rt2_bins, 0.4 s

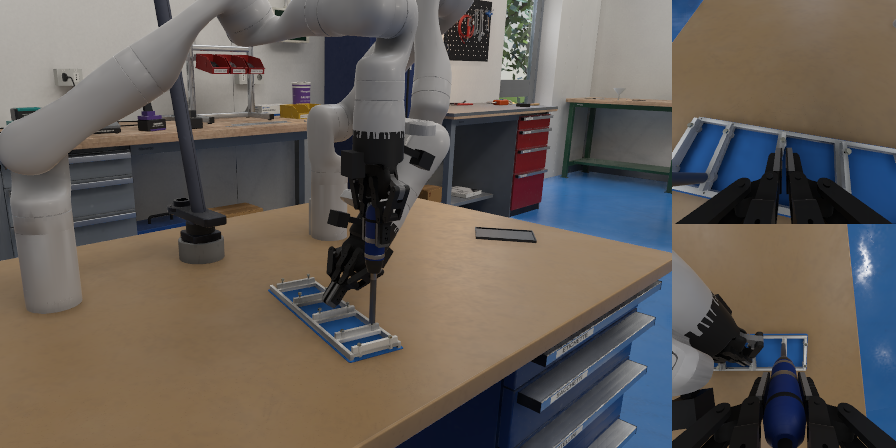R 529 10 180, 0 0 -100, 97 -24 0, 31. L 440 9 49, -4 -67 -74, -100 6 0, 4. Camera 1093 -584 408, -71 65 -26, 67 74 1

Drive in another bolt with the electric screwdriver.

0 128 128 128 128 128 128 255 128 128 128 128 128 128 234
